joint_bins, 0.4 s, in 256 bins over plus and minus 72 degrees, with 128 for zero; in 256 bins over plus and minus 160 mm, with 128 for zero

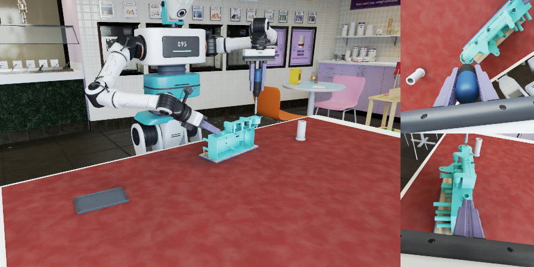R joints 45 41 -54 85 -69 61 -71, 489 -58 125, 0 85 -53, 100 0 0, 0. L joints 97 41 -83 100 -83 101 29, 461 190 273, -1 1 -100, -50 -87 0, 34. Torso joints 381. Base. Camera 1365 -744 462, -78 54 -30, 57 82 -1

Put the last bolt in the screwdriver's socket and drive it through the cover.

128 128 128 128 128 128 128 9 127 128 128 128 127 127 128 48 128 128 128 128
